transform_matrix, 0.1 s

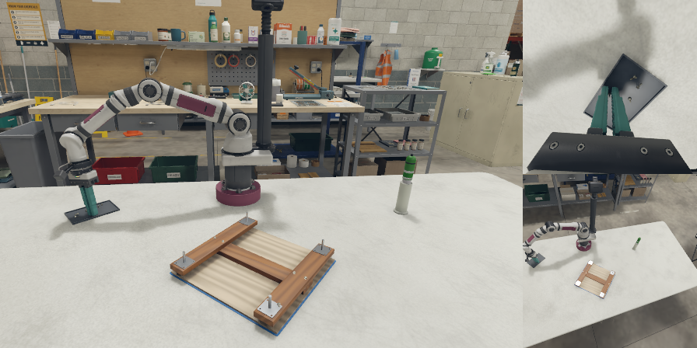R 104 -490 777, 8 10 -99, -42 -90 -12, 6. Camera 1093 -66 1278, -92 13 -36, 13 99 2
matrix: 0.902 -0.423 0.083 0.104 -0.430 -0.898 0.095 -0.490 0.034 -0.122 -0.992 0.777; gripper: 0.006

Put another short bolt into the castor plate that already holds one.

matrix: 0.902 -0.423 0.084 0.105 -0.430 -0.898 0.096 -0.490 0.035 -0.122 -0.992 0.777; gripper: 0.000
